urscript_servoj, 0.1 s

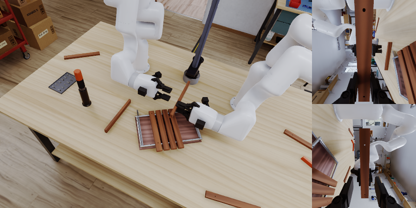R joints 25 5 -16 155 99 88 110, 350 -43 189, 0 100 0, 0 0 100, 46. L joints 141 -15 -135 147 91 78 -68, 397 52 191, 0 -100 0, 0 0 -100, 25. Camera 958 134 887, -59 -21 -78, -42 90 8
servoj([0.4385, 0.0787, -0.2848, 2.7111, 1.7240, 1.5336, 1.9263]) # right
rq_move(122) # right
servoj([2.4674, -0.2581, -2.3550, 2.5597, 1.5901, 1.3662, -1.1848]) # left
rq_move(182) # left

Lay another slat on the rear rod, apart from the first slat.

servoj([0.4449, 0.0799, -0.2778, 2.7093, 1.7365, 1.5287, 1.9263]) # right
servoj([2.4672, -0.2578, -2.3550, 2.5597, 1.5900, 1.3665, -1.1839]) # left
rq_move(254) # left
